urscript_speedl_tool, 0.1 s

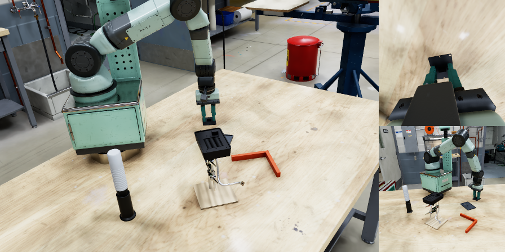R 22 709 1327, 0 100 0, 100 0 1, 29. Camera 727, -4 49 87, 100 9 0

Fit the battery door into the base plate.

speedl(in_tool([0.000, 0.000, 0.000, 0.00, 0.00, 0.00]), a=5)
rq_move(190)
